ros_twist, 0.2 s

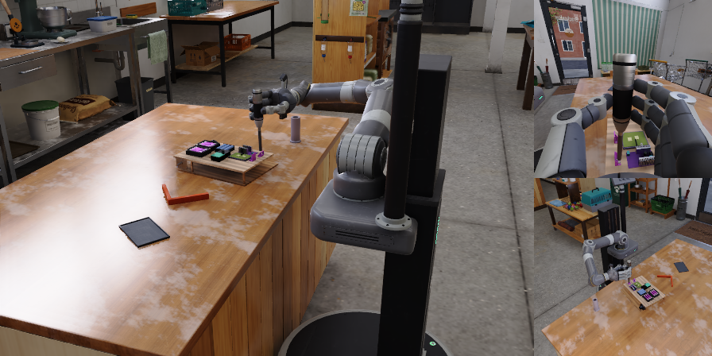R 489 -315 225, 30 95 1, 95 -30 -3, 28, tips 0 -27 175, 30 24 178, 0 24 177, -30 24 177. Base. Camera -206 1396 751, 34 -86 -39, -93 -36 -2

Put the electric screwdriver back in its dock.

twist: {linear: {x: 0.000, y: 0.000, z: 0.000}, angular: {x: 0.00, y: 0.00, z: 0.00}}
gripper: {position: 0.012}
thumb: {thumb_x: 0.000, thumb_y: 0.000, thumb_z: 0.000}
index: {index_x: 0.000, index_y: 0.000, index_z: 0.000}
middle: {middle_x: 0.000, middle_y: 0.000, middle_z: 0.000}
ring: {ring_x: 0.000, ring_y: 0.000, ring_z: 0.000}
cmd_vel: {linear: {x: 0.000, y: 0.000}, angular: {z: 0.00}}
